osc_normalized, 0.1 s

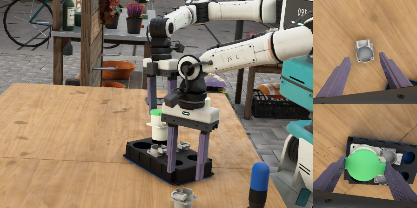R 483 -172 898, -5 12 -99, -37 92 13, 82. L 530 193 865, 1 0 -100, 71 -70 0, 64. Base. Camera 943 1292 1363, -28 -92 -27, -96 27 6

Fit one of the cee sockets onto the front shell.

[0.001, 0.000, -0.009, 0.000, 0.000, 0.000, -0.12, 0.000, 0.000, 0.000, 0.000, 0.000, 0.000, -0.01, 0.000, 0.000, 0.000]
